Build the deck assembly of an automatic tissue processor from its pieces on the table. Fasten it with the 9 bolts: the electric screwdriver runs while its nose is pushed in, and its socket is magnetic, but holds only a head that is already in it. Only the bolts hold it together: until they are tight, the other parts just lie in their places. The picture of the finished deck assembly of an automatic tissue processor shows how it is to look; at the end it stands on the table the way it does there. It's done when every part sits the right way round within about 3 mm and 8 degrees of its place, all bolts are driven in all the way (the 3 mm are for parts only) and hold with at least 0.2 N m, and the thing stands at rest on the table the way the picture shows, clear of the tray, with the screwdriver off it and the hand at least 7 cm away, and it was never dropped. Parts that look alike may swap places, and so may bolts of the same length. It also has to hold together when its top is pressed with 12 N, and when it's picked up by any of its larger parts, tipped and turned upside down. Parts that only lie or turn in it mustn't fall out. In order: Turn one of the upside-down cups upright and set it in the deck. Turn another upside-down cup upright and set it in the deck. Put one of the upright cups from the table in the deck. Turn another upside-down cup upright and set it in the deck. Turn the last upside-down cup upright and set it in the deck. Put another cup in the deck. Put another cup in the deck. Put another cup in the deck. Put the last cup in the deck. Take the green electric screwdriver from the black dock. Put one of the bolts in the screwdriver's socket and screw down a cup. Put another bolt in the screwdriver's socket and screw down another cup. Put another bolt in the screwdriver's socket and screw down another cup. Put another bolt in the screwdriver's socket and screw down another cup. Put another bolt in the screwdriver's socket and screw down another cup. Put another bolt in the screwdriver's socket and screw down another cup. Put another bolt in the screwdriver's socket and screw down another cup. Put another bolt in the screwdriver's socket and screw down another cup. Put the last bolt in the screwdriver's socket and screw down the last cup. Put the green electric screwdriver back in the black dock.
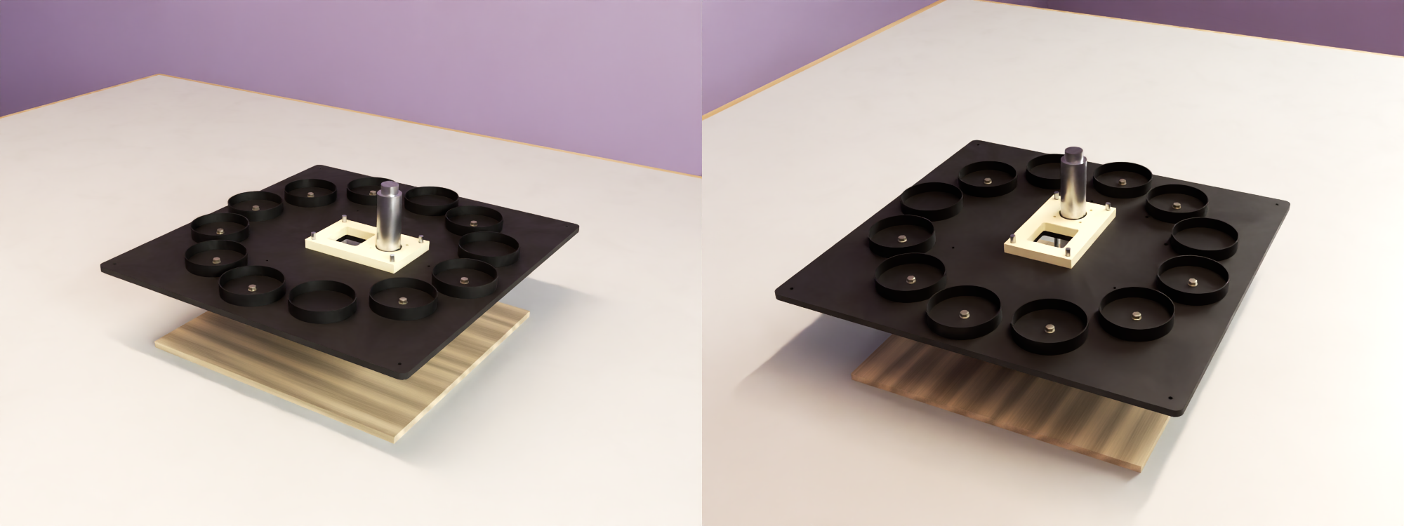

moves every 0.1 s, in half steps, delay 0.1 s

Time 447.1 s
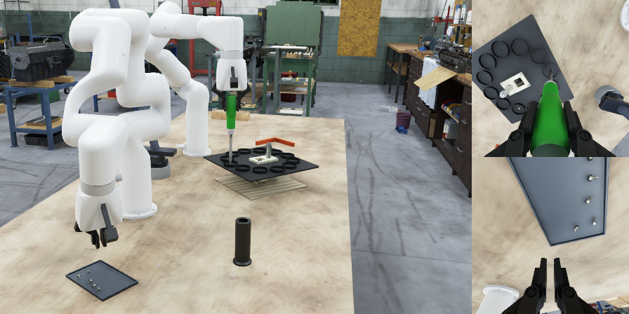C517 R417636502489596525412502452009e429511568 L497577640501600498400501490034e422528715

R479534473496502501500
R490530486
R499520496
hold
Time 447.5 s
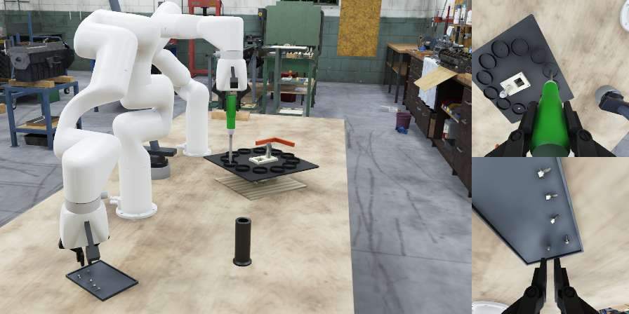C517 R413642497488596524412501453009e434514561 L497577640501600498400501490034e422528715

hold
R502500499498500501500
hold
hold
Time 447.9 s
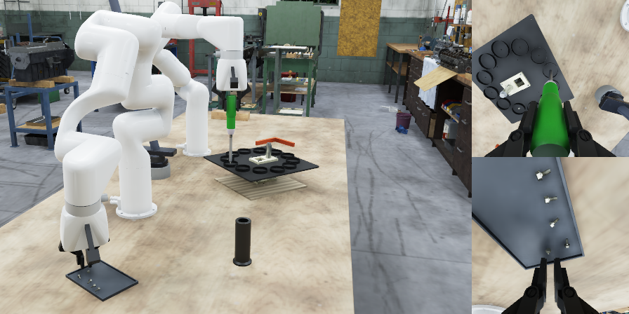C517 R413643497488597523412500453009e434514561 L497577640501600498400500490034e422528715

hold
hold
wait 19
L501502502
L501504502
